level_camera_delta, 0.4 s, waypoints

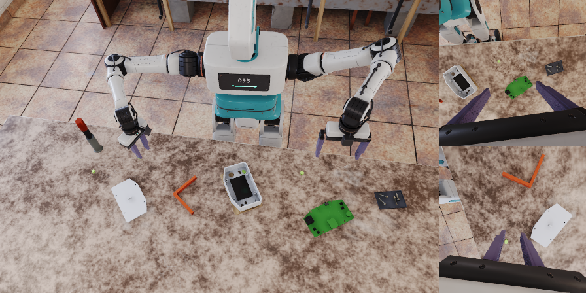R -429 1249 786, 0 100 0, -54 0 -84, 42. L 347 1090 643, 0 100 0, 99 0 -11, 128. Base. Camera 2176, -6 84 54, 100 7 0

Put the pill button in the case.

R439601562500499501482 L500500500 B500500500
